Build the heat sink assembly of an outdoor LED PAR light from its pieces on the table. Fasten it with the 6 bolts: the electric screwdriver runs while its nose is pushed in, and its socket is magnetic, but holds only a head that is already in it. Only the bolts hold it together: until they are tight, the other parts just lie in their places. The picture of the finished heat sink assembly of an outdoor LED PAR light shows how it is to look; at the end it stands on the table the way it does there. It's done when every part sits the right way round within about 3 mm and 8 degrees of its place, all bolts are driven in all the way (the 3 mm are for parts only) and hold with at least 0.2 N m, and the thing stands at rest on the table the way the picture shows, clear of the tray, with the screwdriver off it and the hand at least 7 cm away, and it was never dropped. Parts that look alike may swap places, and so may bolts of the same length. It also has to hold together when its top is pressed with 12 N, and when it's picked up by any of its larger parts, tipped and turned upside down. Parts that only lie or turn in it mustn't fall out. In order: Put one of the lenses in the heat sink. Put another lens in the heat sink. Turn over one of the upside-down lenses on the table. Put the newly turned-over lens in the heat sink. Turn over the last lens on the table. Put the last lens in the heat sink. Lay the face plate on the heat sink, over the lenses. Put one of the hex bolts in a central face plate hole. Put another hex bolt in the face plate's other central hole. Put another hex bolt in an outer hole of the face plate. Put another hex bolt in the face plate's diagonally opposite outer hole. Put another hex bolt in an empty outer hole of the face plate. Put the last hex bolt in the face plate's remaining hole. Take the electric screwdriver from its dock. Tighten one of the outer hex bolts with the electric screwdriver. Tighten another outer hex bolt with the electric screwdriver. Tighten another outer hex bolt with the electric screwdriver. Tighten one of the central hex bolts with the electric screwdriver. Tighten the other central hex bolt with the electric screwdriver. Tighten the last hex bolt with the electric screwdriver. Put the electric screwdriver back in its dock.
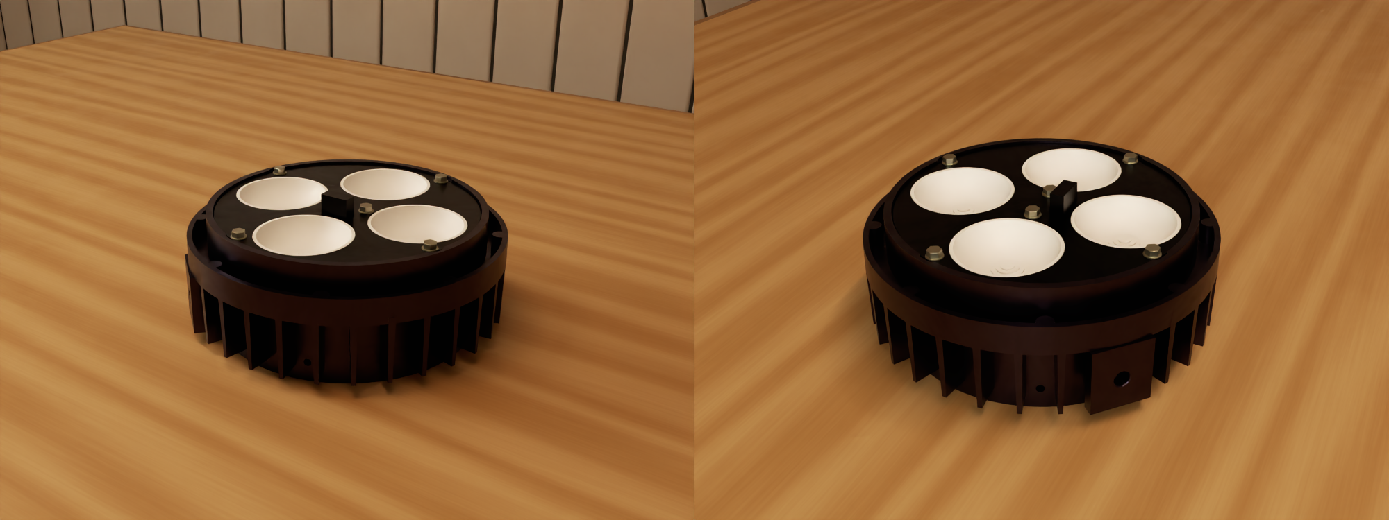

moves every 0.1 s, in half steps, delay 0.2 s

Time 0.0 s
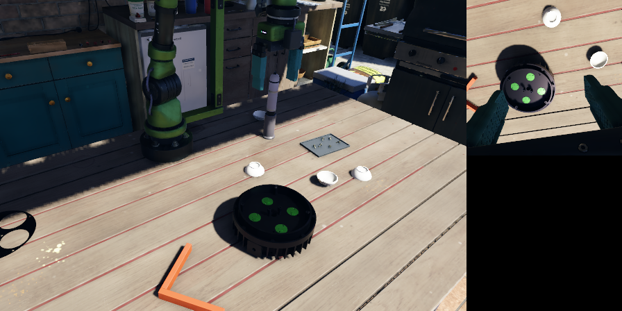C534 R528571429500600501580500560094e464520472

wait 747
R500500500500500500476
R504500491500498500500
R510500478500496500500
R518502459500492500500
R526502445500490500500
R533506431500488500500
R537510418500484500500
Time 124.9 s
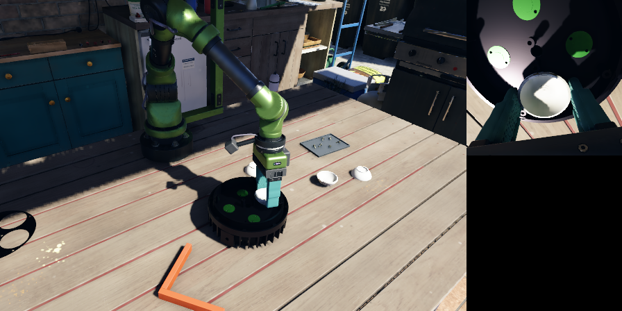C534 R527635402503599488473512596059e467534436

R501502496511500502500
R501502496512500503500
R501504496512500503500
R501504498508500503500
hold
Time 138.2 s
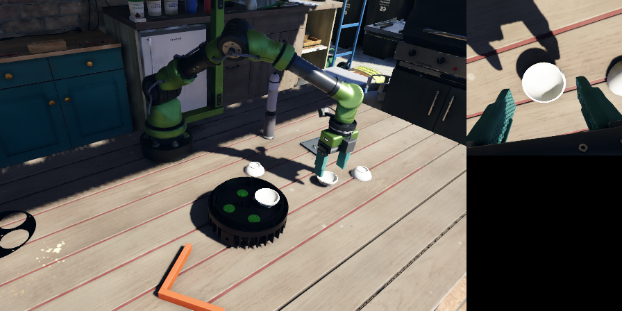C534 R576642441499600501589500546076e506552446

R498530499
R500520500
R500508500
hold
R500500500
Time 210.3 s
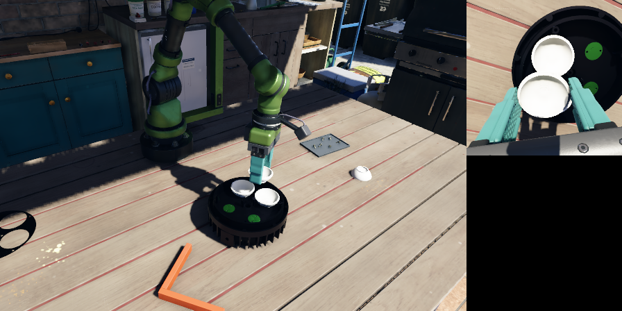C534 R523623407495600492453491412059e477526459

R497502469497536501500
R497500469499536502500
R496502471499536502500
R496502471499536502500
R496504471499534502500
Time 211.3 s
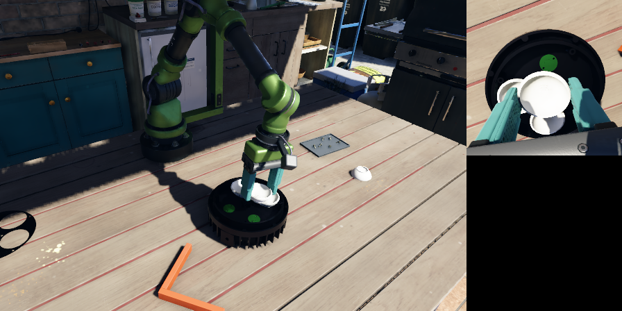C534 R521624392488599496410488458059e489534452

R497512486499516502500e528518502
R500514490500510500500
R499516494500506500500e514512500
R499510497
R500504500
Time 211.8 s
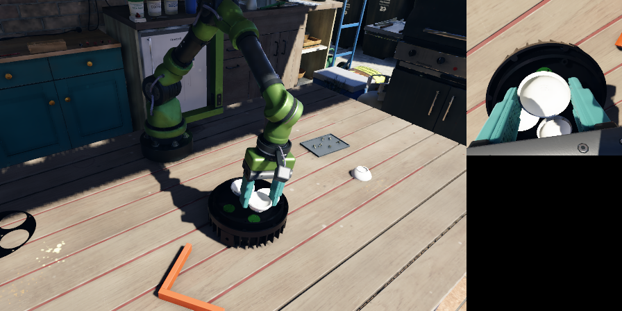C534 R521628388487599497405487473059e496538453

hold
hold
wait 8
R499504502498500499500
R499510502496500499500e508500510
R499512502
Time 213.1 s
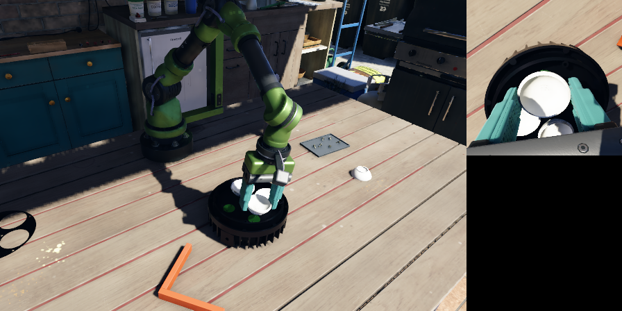C534 R520629388487599496405487473059e496538453

R499512502e513506506
R500510500
R498510499e512508503
R500512500
R502510501e512510503
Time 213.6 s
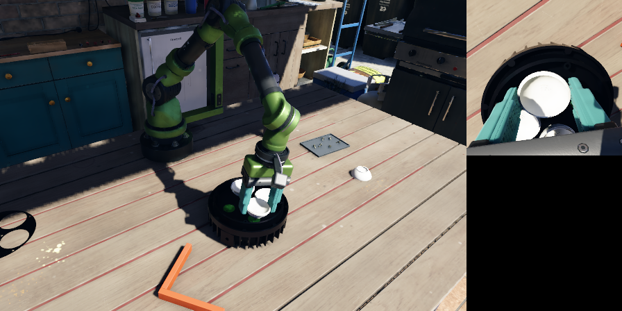C534 R520632388487599495405486473059e499540455

R501508498
R499506497e512508503
R500506500
R499506502e510506507
R500506500
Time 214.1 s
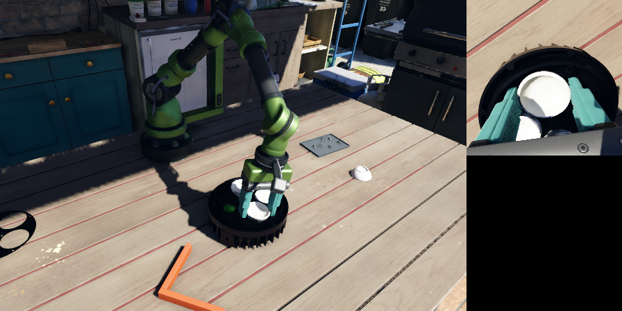C534 R520634388487599495405486473059e502542456

R500504500e511508505
R500506500
R500508500e511510505
R500500500e500500500
hold
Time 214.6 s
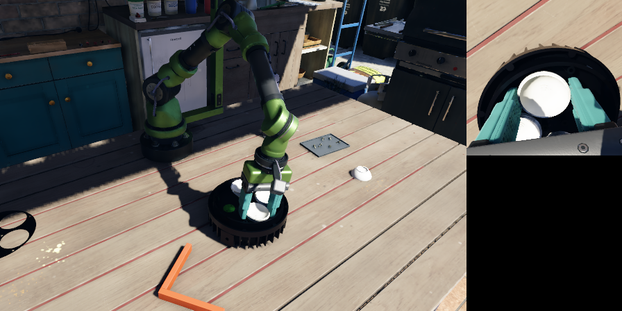C534 R520635388487599495405487473059e505544457

hold
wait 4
R498500499
R497500498
R497500498e507506505
R497500498
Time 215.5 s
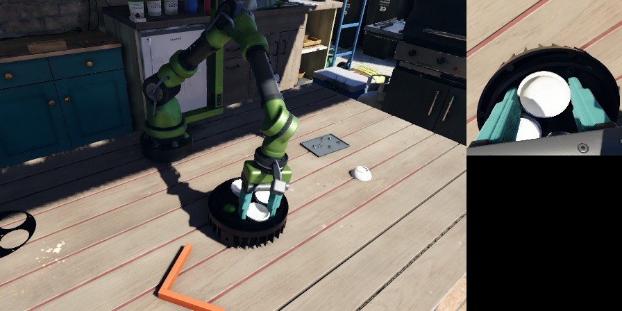C534 R520634388487599495405486473059e504543457

R496502499501500498500e507504505
R496502499502500494500
R496502499501500491500e498498499
R496502499502500489500
R497504498503500488500e495496494
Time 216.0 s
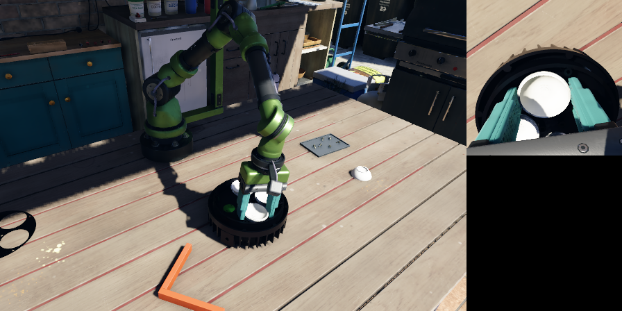C534 R519635387492600496404491473059e505544457

R497504498503500488500
R498502499503500492500
R500502500
hold
hold
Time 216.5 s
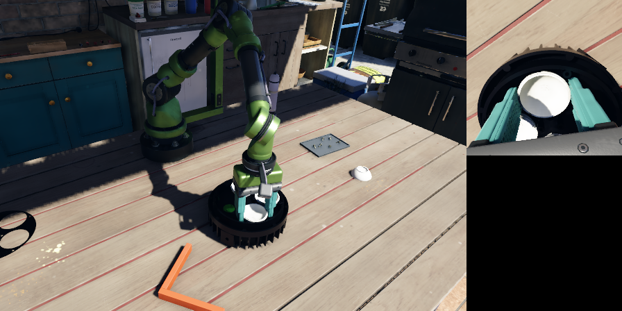C534 R519635387501600499404501473059e503543456

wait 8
R500502500500500500514
R500502500500500500506
hold
hold
hold
hold
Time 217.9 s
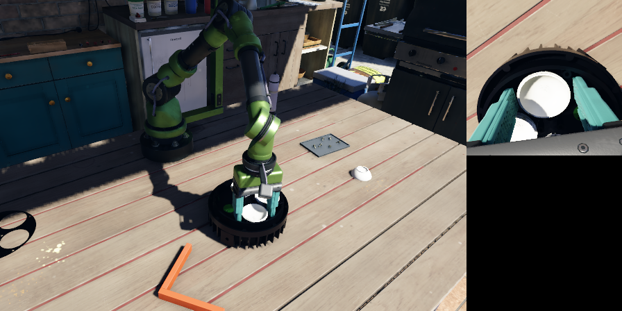C534 R519635387500600499404500473073e503543456

hold
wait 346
R500490500
R500474500
R503458502498498499515
R512442503498496496500
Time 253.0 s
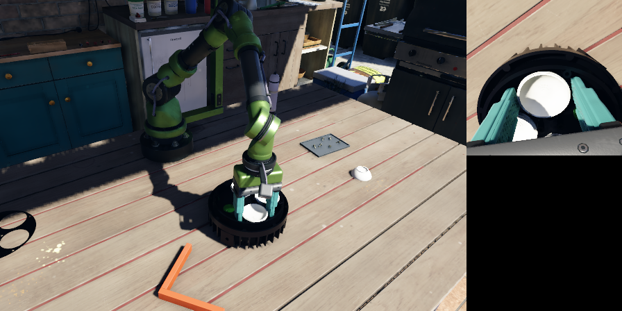C534 R519634387500600499404500473065e502542456

R527442506495488489500
R547458513491478484500
R560474519491474482500
R563482524489472480500
R566486528488472479500
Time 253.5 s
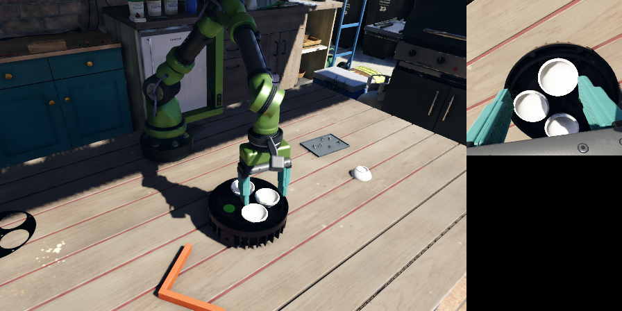C534 R527621390510599495408507461080e496535462

R564488530489472478500
R562490530489472478500
R561492532488472479500
R561494535489470480500
R563496536490470479500
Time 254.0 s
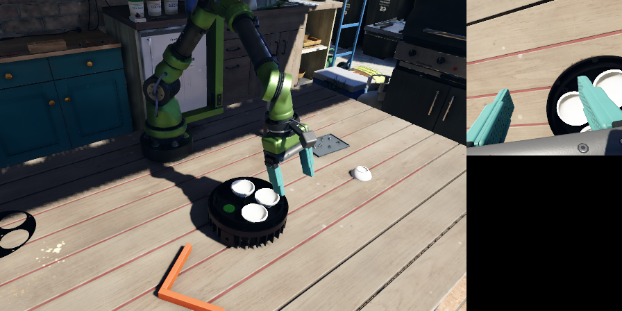C534 R546617399534593489427519434080e491531466

R563498536489472478500
R564496537489472478500
R565496540488472479500
R563498543488472479500
R560498546489472478500
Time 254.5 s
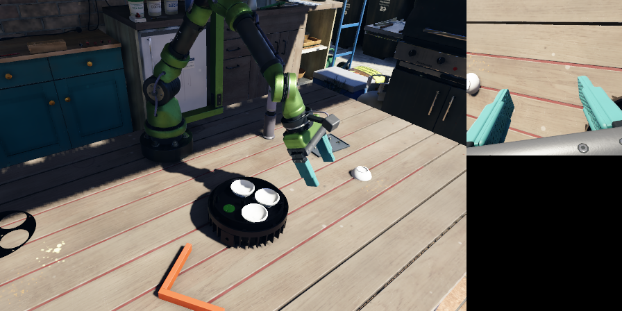C534 R563616408553584492450523416080e489530466

R559498548490472479500
R559500548489470480500
R560500551488470479500
R559500555489472478500
R557504558489472478500
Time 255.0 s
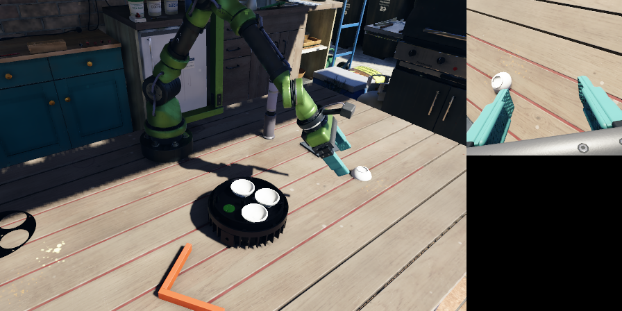C534 R581616423571570501483519403080e490531462

R554506559489470478500
R553508561488470479500
R553516563488472479500
R552524565489472480500
R544536559491474482500
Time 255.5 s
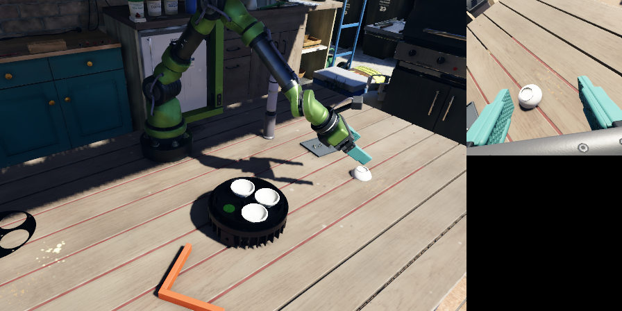C534 R595617438581557514510510401080e496536458

R535546548491480484500
R523552530495488489500
R511552515496494495500
R503546507
R501536503500498500500
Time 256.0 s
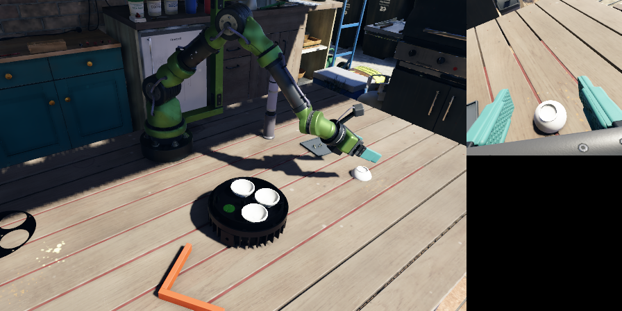C534 R605629450585547525528501404080e506547455

R500524500
hold
hold
hold
hold
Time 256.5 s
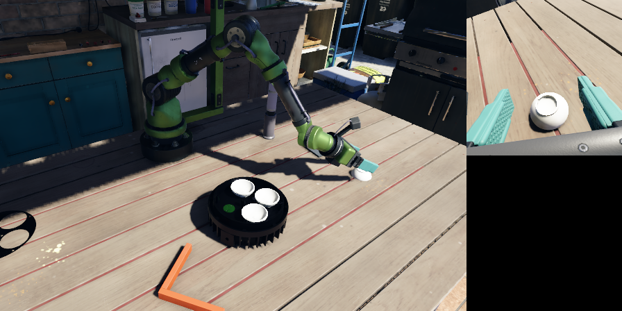C534 R605636451584547526529500404080e509550454

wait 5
R500502500500500500494
R502508501
R508520503
R509528504500500500504
R508536506
R507534505
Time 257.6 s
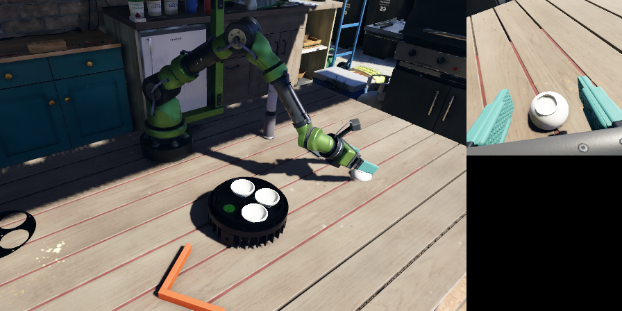C534 R606640452584547526529500404074e511553453

R505528503
R501516503
hold
R500502500
hold
